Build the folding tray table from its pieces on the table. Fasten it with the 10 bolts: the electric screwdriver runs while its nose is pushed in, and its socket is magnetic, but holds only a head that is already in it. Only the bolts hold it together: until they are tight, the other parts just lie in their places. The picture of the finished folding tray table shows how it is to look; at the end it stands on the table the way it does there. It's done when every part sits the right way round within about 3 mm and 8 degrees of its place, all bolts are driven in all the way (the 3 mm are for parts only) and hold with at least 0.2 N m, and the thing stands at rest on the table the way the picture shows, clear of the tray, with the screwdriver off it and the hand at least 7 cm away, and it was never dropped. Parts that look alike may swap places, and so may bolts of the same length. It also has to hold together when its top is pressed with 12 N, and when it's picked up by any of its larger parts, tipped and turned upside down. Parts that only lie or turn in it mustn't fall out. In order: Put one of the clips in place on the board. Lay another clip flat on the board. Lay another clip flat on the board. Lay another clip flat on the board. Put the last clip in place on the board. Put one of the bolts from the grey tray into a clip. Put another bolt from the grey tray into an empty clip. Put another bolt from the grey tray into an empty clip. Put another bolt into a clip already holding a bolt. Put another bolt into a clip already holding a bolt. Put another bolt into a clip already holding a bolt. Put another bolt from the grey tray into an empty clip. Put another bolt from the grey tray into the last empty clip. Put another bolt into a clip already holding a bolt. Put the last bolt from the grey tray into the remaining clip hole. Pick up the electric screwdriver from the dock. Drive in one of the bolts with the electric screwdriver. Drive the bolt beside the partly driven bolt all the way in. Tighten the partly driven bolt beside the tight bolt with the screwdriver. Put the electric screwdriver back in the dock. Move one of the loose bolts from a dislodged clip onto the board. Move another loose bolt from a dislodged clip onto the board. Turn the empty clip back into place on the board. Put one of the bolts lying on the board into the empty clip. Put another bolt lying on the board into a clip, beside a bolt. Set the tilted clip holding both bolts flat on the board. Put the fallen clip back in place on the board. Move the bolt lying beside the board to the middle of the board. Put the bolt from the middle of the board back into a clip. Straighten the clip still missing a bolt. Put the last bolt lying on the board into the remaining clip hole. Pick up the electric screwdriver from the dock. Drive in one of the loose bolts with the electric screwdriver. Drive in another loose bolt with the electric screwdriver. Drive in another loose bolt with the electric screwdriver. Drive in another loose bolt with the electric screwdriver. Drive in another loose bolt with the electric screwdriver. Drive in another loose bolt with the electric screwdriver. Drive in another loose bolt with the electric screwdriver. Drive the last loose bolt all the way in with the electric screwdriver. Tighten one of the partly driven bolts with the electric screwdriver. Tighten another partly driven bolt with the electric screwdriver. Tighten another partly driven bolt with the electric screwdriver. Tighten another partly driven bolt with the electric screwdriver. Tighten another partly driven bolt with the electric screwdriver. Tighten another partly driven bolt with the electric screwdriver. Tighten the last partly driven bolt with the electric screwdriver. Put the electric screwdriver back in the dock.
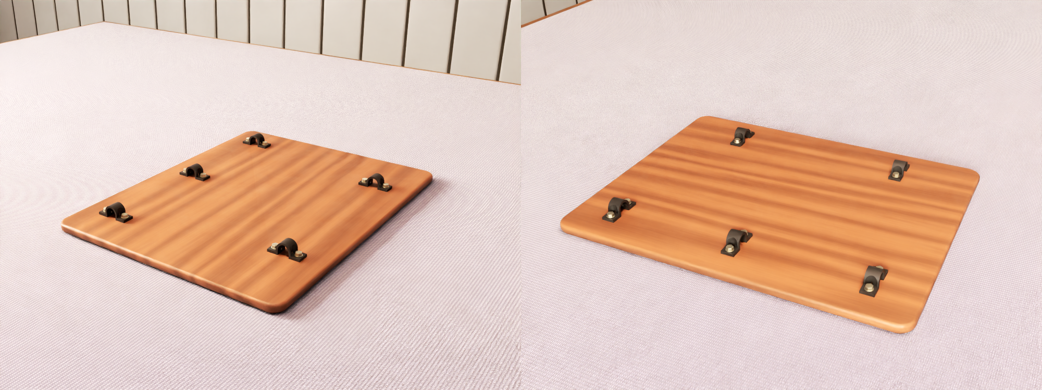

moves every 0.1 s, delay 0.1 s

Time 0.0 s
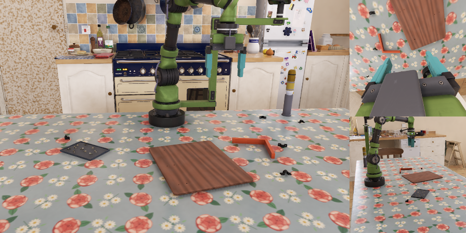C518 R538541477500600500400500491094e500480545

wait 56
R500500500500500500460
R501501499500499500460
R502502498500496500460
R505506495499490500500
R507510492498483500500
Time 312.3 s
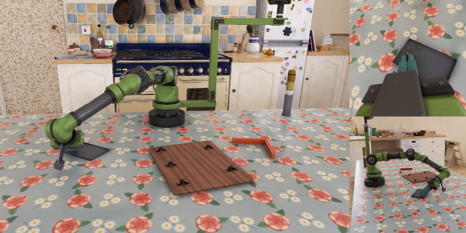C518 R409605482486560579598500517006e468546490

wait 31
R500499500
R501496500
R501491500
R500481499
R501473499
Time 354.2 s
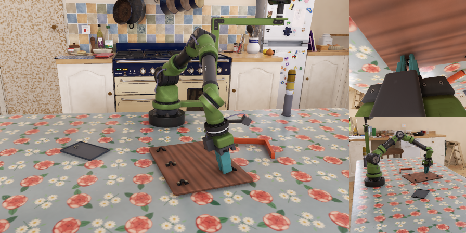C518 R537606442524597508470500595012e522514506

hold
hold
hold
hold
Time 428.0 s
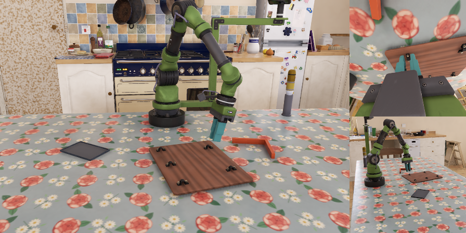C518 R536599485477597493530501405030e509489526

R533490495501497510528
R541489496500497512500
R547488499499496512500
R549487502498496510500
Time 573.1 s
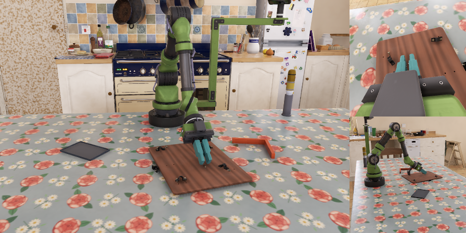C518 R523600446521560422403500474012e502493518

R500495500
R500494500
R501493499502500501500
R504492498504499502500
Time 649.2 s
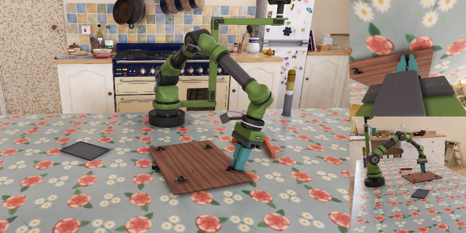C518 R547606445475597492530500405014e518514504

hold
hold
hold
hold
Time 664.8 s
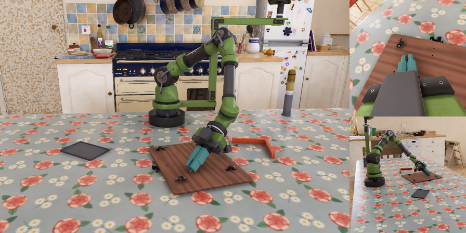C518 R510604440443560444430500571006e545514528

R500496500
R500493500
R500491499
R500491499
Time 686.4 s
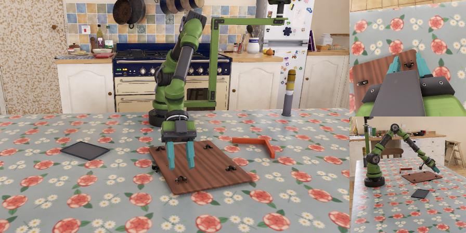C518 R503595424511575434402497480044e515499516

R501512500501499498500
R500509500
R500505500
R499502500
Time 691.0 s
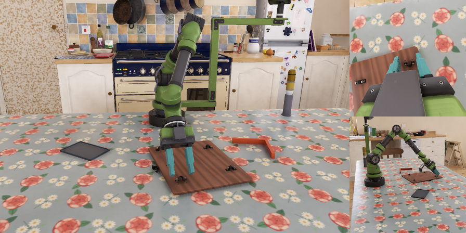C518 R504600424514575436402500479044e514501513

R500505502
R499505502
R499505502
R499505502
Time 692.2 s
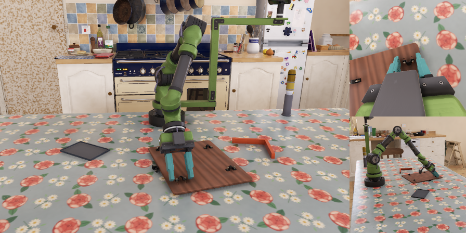C518 R503604425514575436402500478044e515504511

R500502500
R500503500
R500503500500500500478
R500500500
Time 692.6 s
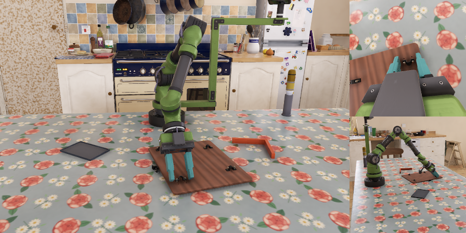C518 R503604425514575435402500478044e515504511

hold
hold
hold
hold
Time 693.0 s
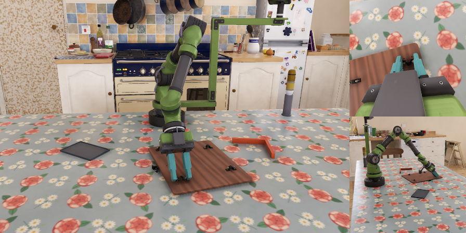C518 R503604425514575436402500478032e515504511

hold
hold
hold
hold
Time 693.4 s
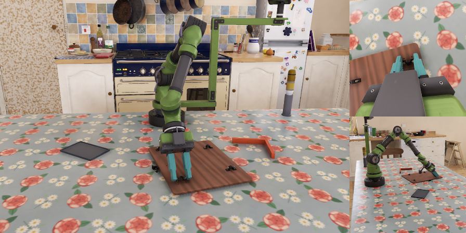C518 R503604425514575436402500478032e515504511

hold
hold
hold
hold
hold
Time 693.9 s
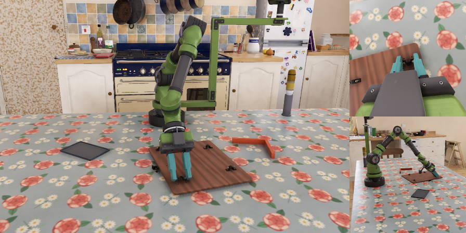C518 R503604425514575436402500478032e515504511

hold
hold
hold
hold
hold
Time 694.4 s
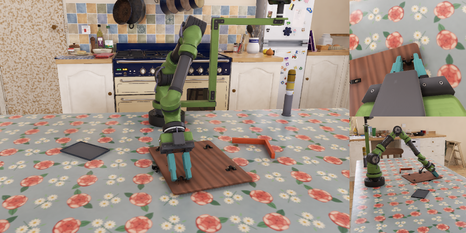C518 R503604425514575436402500478032e515504511

hold
hold
hold
hold
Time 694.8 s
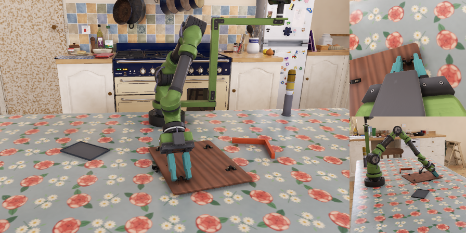C518 R503604425514575436402500478032e515504511

hold
hold
hold
hold
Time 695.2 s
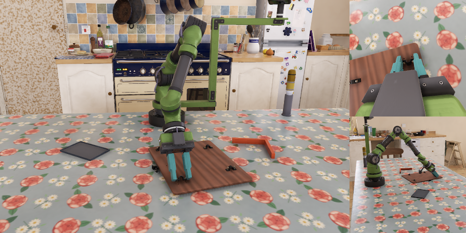C518 R503604425514575436402500478032e515504511

hold
hold
hold
hold
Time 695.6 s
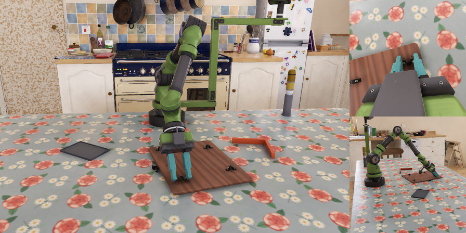C518 R503604425514575436402500478032e515504511

hold
hold
R500498500
R500495500
R500492500
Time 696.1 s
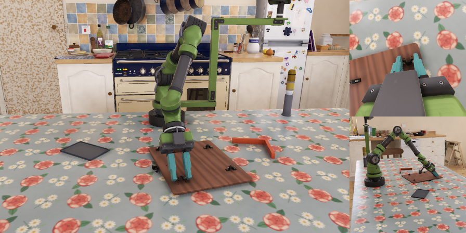C518 R503604425514575436402500478032e515504511

R500491500
R500493500
R500496500
R501496500
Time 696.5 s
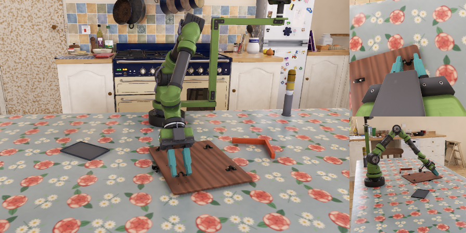C518 R503601425514575436402500478032e513501513

R501493500
R501489500499500501500
R500488499498501503500
R499493497495503508500
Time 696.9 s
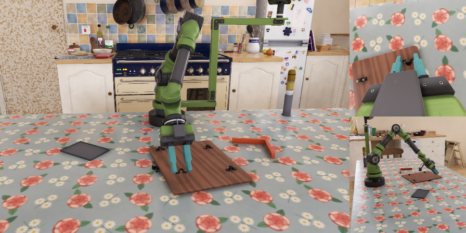C518 R504597425513575435402499479032e513499515

R497497494491505513500
R496500491488507521500
R496498488488509525500
R500498487498506520500
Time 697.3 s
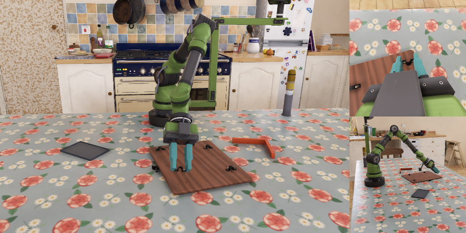C518 R502596422491566426404474488032e535510519

R502500488510504513500
R501500489516503509500e446475477
R502499491518502504500
R503502496521500497500e441491476
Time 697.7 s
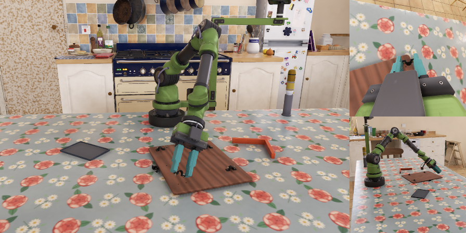C518 R502596418475571434410458490032e526506515

R503502498523499493500
R505503500524498491500
R505504502527498489500
R506503503529498488500
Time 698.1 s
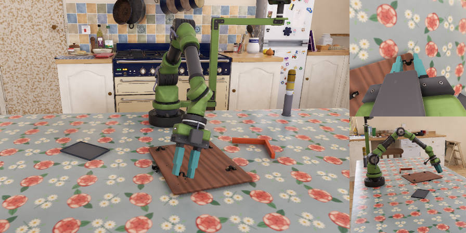C518 R504597416483592464406474476032e500508502

R505503503525498488500
R504503502518499491500
R502508502511500494500
R502513502505500497500
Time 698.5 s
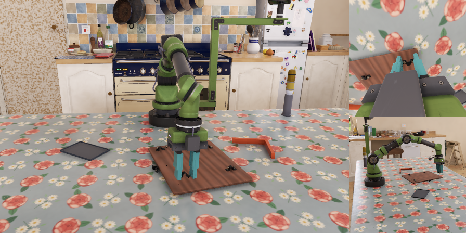C518 R506598417498600493405496470032e496519495

R500513501
R500509500
hold
R500501500
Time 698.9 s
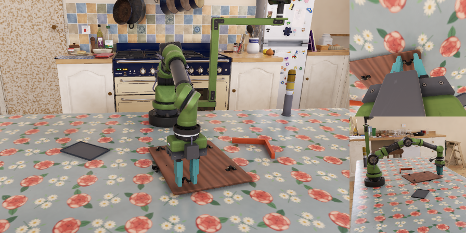C518 R506603418501600498405500470032e495524493

hold
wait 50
R499501502
R498501504
R498501506
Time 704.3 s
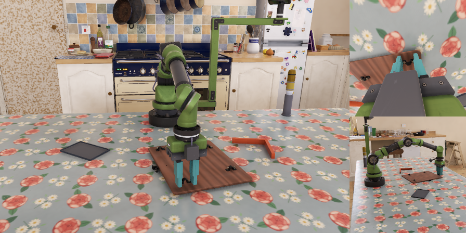C518 R506603418500600498405500470032e495523493

R498501506
R498501505
R498501505
R498501505
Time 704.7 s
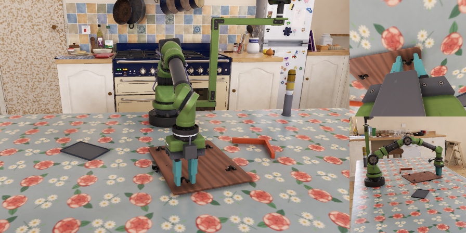C518 R505604420500600498405500470032e494520494

R498502504
hold
R500502500
hold
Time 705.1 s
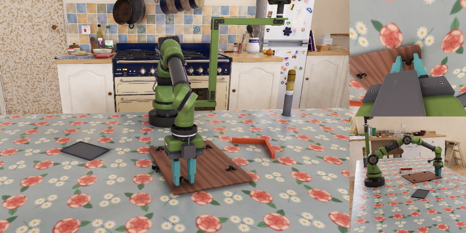C518 R504604422500600498405500470032e494519495

R500502500
R500502500
hold
R500502500
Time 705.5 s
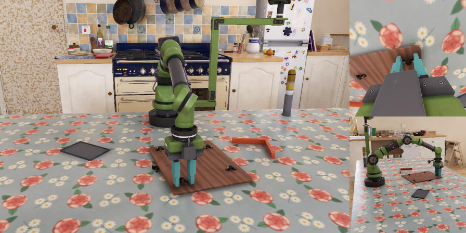C518 R504605422500600498405500470032e494520495

R500502500
R500502500
R500502500
R500502500
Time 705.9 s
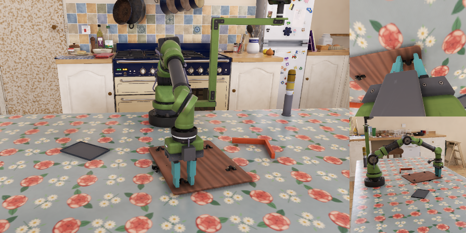C518 R504606422500600498405500470032e494520495

R500502500
R500502500
R500502500
R500503500
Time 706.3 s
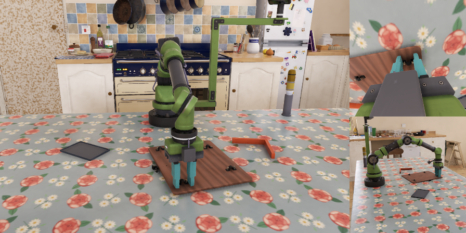C518 R504606422500600498405500470032e494520494

R500504500
R500500500
hold
hold
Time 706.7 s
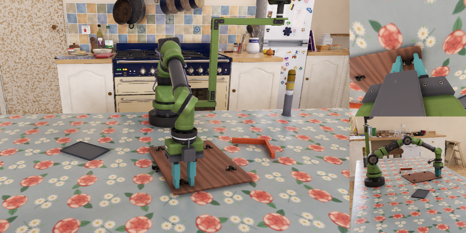C518 R504606422500600498405500470032e494520494

hold
hold
hold
hold
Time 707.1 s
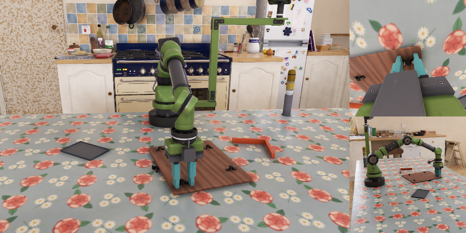C518 R504606422500600498405500470032e494520494

hold
hold
hold
hold
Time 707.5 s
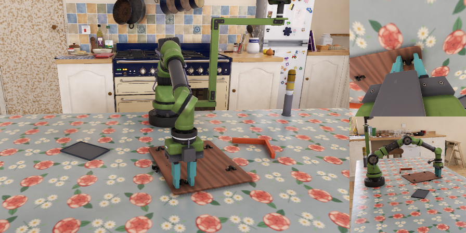C518 R504606422500600498405500470032e494520494

hold
R500500500500500500514
R500500500500500500512
hold
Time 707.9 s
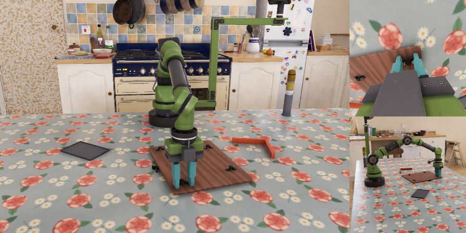C518 R504606422500600498405500470032e494520494

hold
hold
hold
hold
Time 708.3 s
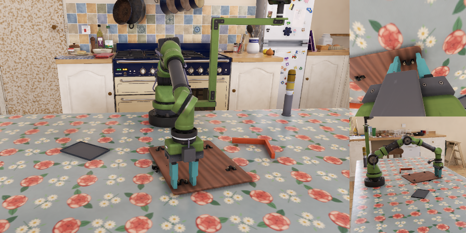C518 R504606422500600498405500470044e494520494

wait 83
R500500500500500500478
hold
hold
hold
hold
hold
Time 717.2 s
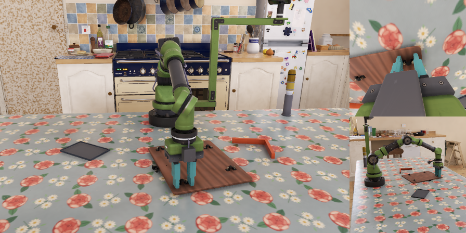C518 R504606422500600498405500470032e494520494

hold
R500499501
hold
R500500501
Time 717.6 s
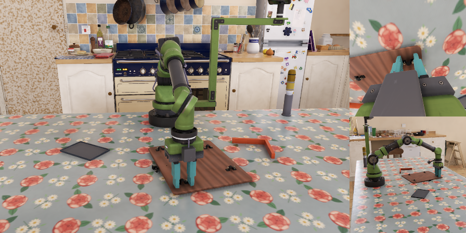C518 R504606422500600498405500470032e494520495

hold
hold
hold
hold
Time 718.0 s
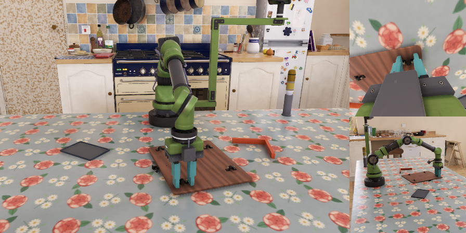C518 R504606422500600498405500470032e494520495

hold
hold
hold
hold
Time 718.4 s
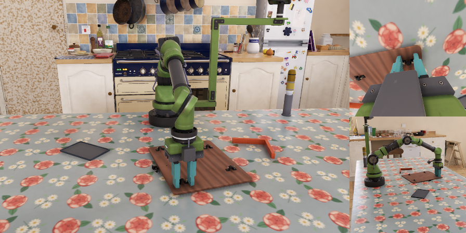C518 R504606422500600498405500470032e494520495

hold
Re507499501
hold
hold
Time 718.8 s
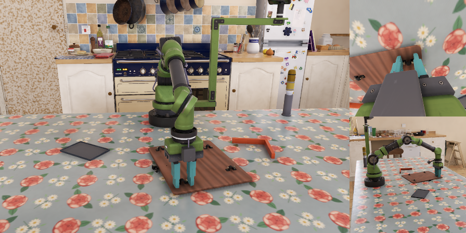C518 R504606422500600498405500470032e495519495

hold
hold
hold
hold
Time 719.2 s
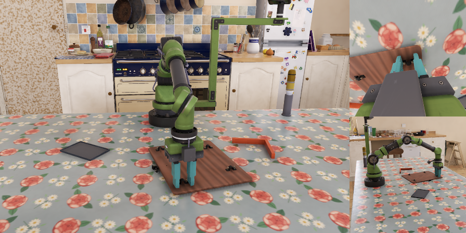C518 R504606422500600498405500470032e495519495

hold
hold
hold
hold
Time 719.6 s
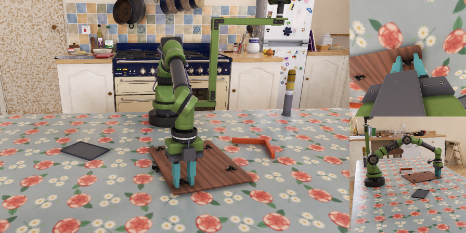C518 R504606422500600498405500470032e495519495

hold
hold
hold
hold
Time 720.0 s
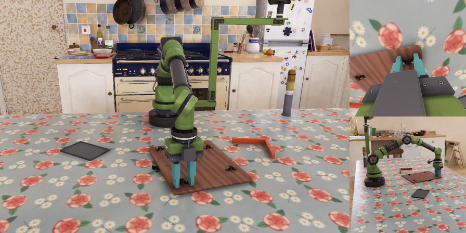C518 R504606422500600498405500470032e495519495

hold
hold
hold
hold
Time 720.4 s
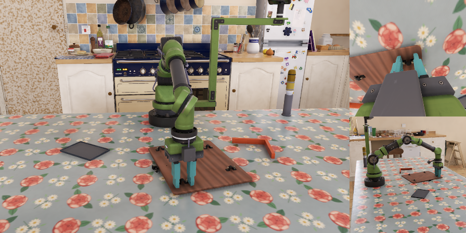C518 R504606422500600498405500470032e495519495

hold
hold
hold
hold
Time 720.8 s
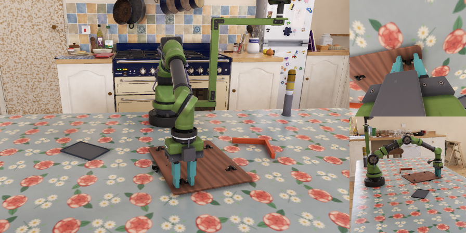C518 R504606422500600498405500470032e495519495

hold
hold
hold
hold
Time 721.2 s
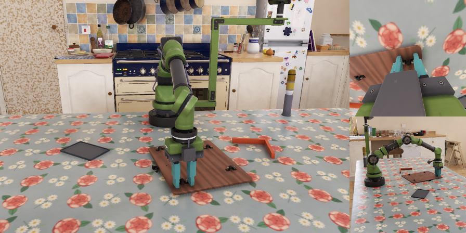C518 R504606422500600498405500470032e495519495

hold
hold
hold
hold
